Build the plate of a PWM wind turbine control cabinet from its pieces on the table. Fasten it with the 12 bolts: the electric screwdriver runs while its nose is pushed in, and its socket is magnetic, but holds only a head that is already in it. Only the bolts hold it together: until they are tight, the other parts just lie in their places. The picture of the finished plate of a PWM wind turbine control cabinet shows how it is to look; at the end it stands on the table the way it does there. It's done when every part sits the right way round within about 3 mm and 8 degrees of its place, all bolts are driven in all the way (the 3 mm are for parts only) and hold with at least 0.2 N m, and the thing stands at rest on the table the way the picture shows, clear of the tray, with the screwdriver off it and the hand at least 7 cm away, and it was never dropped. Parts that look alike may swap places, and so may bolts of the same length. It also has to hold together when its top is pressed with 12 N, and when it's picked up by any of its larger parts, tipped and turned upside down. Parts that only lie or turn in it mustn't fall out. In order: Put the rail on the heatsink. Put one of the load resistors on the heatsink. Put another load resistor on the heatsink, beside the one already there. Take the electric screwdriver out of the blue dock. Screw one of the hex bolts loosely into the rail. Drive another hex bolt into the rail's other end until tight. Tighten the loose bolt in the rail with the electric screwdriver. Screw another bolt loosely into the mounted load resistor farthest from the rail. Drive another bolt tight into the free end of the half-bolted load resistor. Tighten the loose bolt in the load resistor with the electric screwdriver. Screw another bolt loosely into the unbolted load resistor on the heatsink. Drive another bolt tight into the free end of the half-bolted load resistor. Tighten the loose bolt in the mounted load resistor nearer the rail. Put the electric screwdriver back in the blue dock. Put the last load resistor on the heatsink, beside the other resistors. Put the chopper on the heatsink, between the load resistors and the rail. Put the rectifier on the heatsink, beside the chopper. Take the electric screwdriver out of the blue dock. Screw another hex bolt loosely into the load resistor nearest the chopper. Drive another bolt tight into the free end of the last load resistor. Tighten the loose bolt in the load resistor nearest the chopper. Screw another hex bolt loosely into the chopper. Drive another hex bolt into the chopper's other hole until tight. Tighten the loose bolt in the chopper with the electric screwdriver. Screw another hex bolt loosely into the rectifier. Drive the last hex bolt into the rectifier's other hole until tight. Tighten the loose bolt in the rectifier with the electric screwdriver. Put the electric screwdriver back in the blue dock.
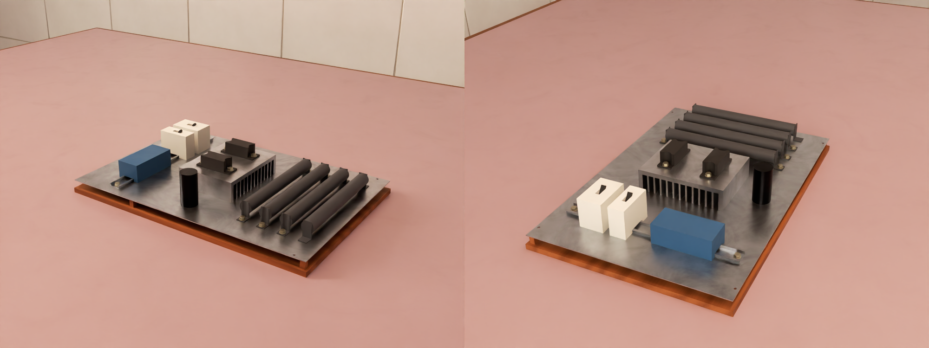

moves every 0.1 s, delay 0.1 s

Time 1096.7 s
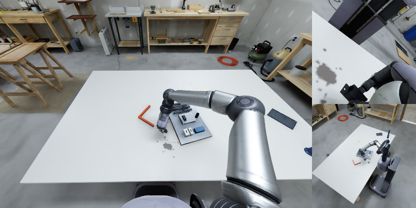C550 R514643322500600500456500410005t513527605i513551606m506538553r492536547e569569299 E500550

R547499530500525499500
R548499531500525499500
R549499530500526500500
R549498530500526500500
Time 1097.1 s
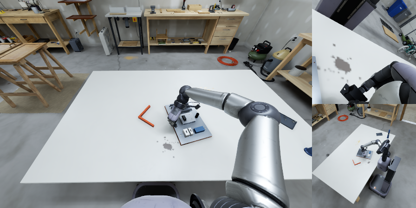C550 R529643332500600500433500426005t513527605i513551606m506538553r492536547e578571295 E500550

R548498530500526500500
R548498530500525499500
R548499530500525499500
R545501529500525499500
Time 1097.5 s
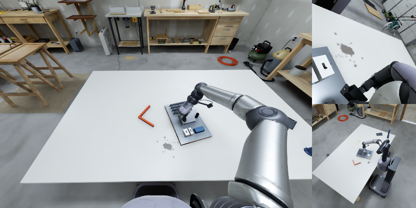C550 R545643342500600499415500448005t513527605i513551606m506538553r492536547e582573292 E500550

R542503526500524500500
R533507521500519500500
R524511515500514500500
R513510509501509499500
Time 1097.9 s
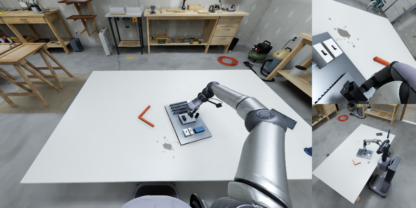C550 R558644350500600499404499471005t513527605i513551606m506538553r492536547e583576291 E500550

R506507504
R501503501
hold
R499500499
